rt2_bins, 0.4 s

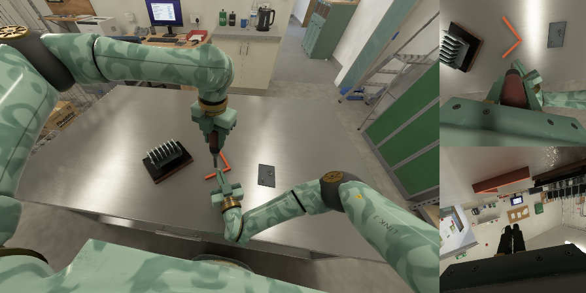R 427 65 110, 90 43 -7, -43 90 0, 5. L 431 81 292, 0 0 -100, -34 -94 -1, 37. Base. Head 10 50. Camera 137 14 626, 63 11 -77, 17 -98 0

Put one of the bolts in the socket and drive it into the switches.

0 125 136 132 133 117 140 240 128 128 128 128 128 128 192 128 128 128 128 128
